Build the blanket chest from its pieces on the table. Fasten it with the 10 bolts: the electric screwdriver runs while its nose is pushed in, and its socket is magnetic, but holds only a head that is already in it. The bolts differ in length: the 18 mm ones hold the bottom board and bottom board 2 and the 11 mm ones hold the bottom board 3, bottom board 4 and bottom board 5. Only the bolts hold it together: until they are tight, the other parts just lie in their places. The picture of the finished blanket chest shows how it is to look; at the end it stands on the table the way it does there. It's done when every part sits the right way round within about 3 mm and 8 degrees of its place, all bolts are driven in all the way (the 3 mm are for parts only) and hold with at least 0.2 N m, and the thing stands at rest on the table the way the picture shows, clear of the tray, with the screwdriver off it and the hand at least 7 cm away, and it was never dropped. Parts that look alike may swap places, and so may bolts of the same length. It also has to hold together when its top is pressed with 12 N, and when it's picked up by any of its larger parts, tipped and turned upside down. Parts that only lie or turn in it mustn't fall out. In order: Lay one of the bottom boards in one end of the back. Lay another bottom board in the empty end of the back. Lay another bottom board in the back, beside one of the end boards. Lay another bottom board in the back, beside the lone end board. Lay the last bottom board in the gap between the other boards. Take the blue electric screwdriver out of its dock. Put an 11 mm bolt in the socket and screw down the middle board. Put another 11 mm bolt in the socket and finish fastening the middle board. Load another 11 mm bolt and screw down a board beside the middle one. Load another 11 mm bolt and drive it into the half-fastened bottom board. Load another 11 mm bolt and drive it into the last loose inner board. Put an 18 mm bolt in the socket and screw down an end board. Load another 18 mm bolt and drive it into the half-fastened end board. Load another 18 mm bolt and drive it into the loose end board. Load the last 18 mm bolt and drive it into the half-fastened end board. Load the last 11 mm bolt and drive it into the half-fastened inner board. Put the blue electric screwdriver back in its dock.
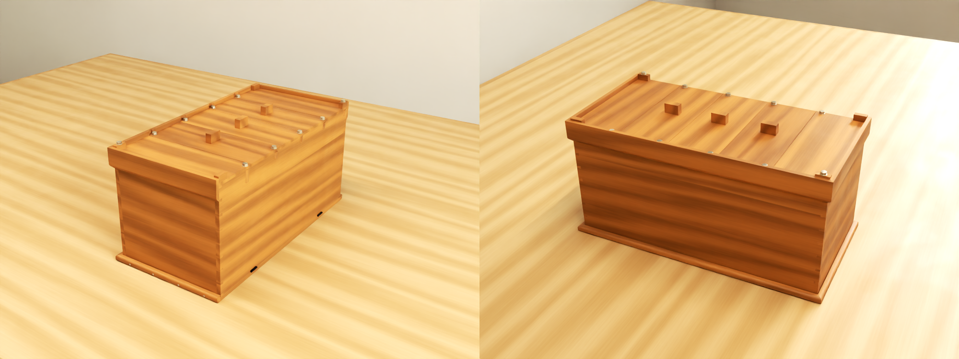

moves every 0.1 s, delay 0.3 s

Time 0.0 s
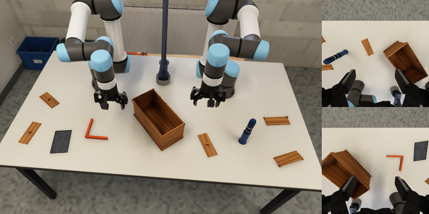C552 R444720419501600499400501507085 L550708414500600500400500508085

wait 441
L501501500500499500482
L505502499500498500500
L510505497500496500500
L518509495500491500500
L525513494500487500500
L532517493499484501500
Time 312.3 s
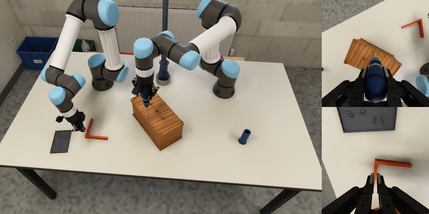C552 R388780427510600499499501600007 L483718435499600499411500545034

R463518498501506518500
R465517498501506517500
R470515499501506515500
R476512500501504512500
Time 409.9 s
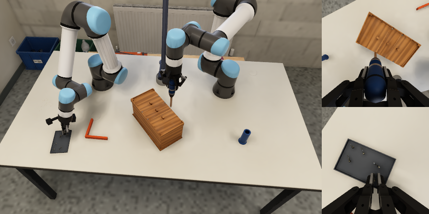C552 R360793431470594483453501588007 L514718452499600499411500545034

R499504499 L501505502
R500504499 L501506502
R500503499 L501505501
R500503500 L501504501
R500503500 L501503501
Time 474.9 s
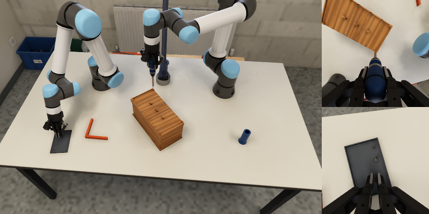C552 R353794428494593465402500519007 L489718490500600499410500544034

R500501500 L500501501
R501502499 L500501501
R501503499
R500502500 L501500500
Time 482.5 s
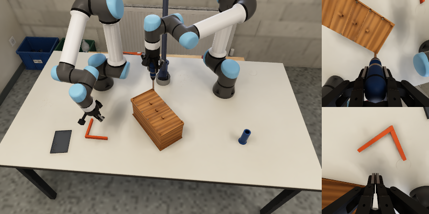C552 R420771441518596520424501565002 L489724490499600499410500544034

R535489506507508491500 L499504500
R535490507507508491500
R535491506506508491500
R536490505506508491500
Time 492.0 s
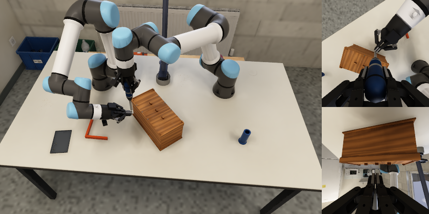C552 R459751435584546530466501594002 L462707436499600499416500554034

L500501500
L500501500
hold
L500500500
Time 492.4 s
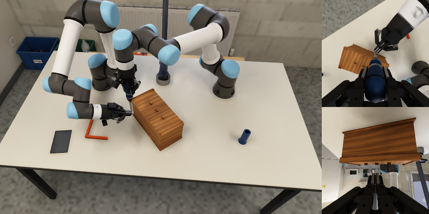C552 R459751435584546530466501594002 L462709436499600499415500553034

L500500500
hold
L500500500
hold
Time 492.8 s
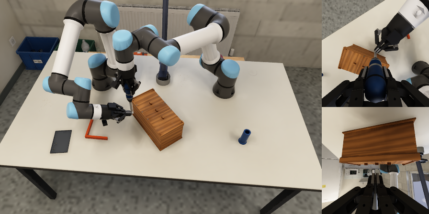C552 R459751435584546530466501594002 L462709436499600499415500553034

hold
hold
hold
hold
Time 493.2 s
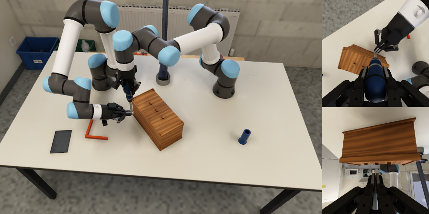C552 R459751435584546530466501594002 L462710436499600499415500553034

R500500500
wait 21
L500500500
L499500501
hold
L500500500
L500500500
R500500500500500500514
hold
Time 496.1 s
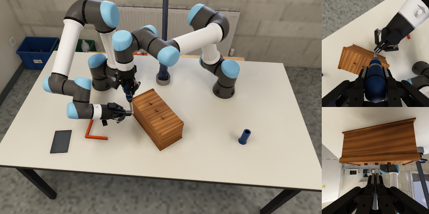C552 R459751435584546530465501594002 L462710436499600498415500553034

R499500500500500499488
R495499498
R488500496500500500500
R478502492499499502500 L500497500
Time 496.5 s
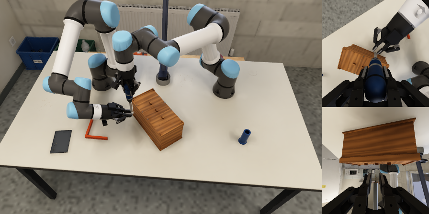C552 R459751435584546530465501594020 L462710436499600499415500553034

R468506489499498504500 L501495500
R461511490497497509500 L503492500500499500500
R458515492495495513500 L506491499
R459516493493494516500 L513494500
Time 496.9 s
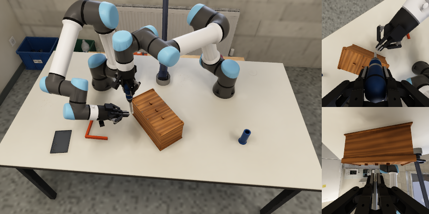C552 R451751432583547530465502594006 L462710436499600499415500553034

R460517494493494517500 L520500500
R461516495492494518500 L525502502500499500500
R462517495491494518500 L528504502
R464517495491494517500 L531504501500498500500
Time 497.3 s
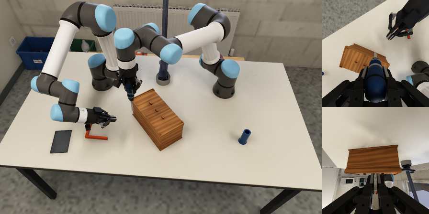C552 R434758429570564531458502591006 L466708436499600499415500552034

R464518494491494517500 L535504501
R462516494490494517500 L540504502500498499500
R462515495490494517500 L542504503499498499500
R462515495490494517500 L544505504499498499500
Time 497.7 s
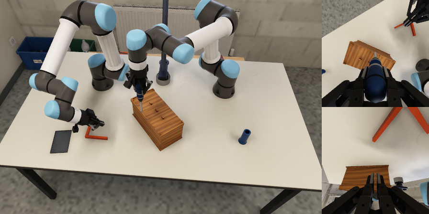C552 R417765426550582527450502587006 L479710437498600499414499550034

R463516495490495516500 L542506504500498500500
R463516494489495516500 L541507503
R463516493488494516500 L538505501500499499500
R462517494488494516500 L534503501500498499500
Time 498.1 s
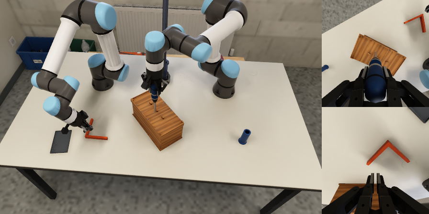C552 R401772423528595517443502582006 L498713439499600498412500548034

R462519495488494516500 L529501502
R463517495487494515500 L525502502500499499500
R462515495487494515500 L521503501
R462514495487494515500 L516503500500499499500
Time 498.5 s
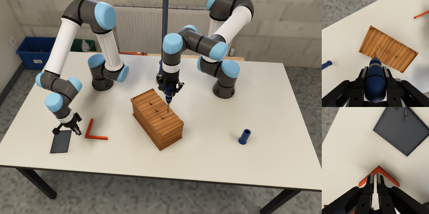C552 R384779421506600503436502577006 L514715439498600499411499546034

R463516494487495515500 L511502501
R464517493486495514500 L507502500
R465517494486494513500 L503502499
R469513495488495512500
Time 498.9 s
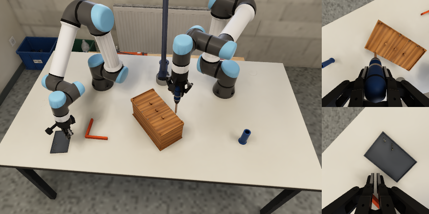C552 R368786418486598484429501570006 L522717440499600499411500545034

R474509495490496510500
R481506496492497507500
R488505498495498504500
R495503499
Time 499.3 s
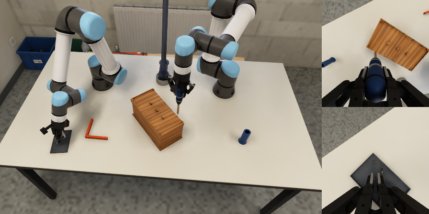C552 R353792415472589465424501565006 L523718440500600499411500545034

R499501500499500501500
hold
hold
hold
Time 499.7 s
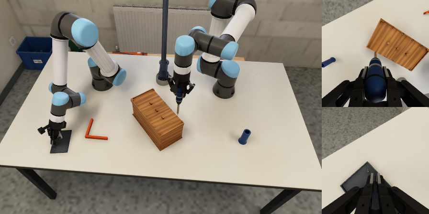C552 R349793415468586459422501563006 L523718440500600499411500545034

R500500500
hold
hold
hold
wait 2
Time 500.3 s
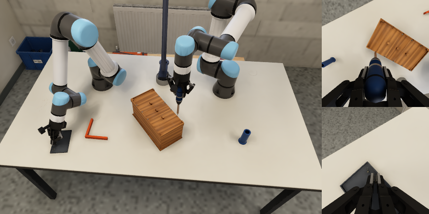C552 R349793415468585459422501563006 L523718440500600499411500545034

hold
hold
hold
hold
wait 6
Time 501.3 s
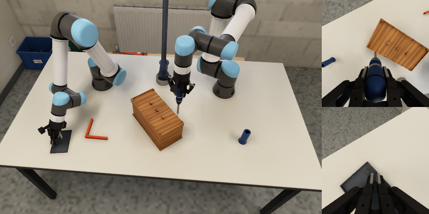C552 R349793415468585459422501563006 L523718440500600499411500545034

hold
hold
hold
hold
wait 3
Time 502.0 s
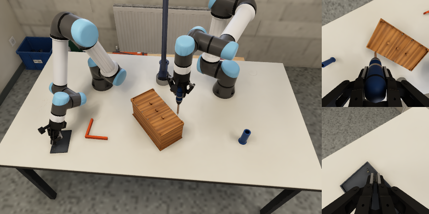C552 R349793415468585459422501563006 L523718440500600499411500545034

hold
hold
hold
hold
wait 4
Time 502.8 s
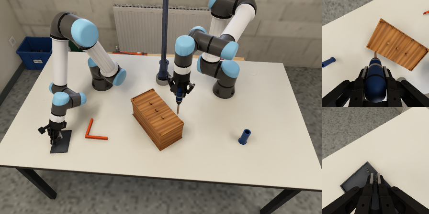C552 R349793415468585459422501563006 L523718440500600499411500545034

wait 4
R500501500 L500500500
R500502500 L500502501
R500502500 L500503501
R500502501 L500503501
R500502501 L500503501
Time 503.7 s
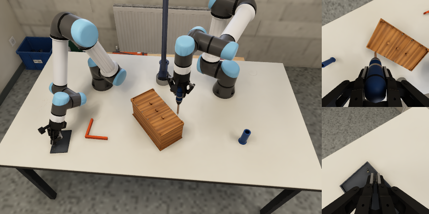C552 R349794415468585459422501563006 L523718440500600499411500545034

R500503500 L500503501
L500502501
R501502500 L500501500
L500501500
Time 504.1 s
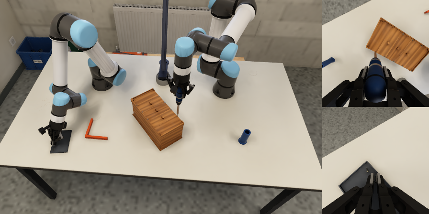C552 R349795415468585459422501563006 L523720440500600499411500545034

R500502500 L500501500
R499503500 L500501500
R499503501 L500501500
R500502500
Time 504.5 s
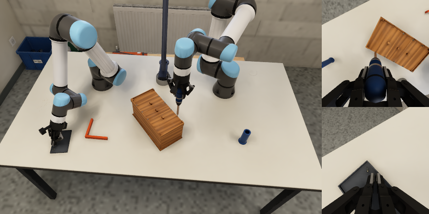C552 R349795415468585459422501563006 L523721440500600499411500545034

R500501500 L500501500
R500501499
L500501500
hold
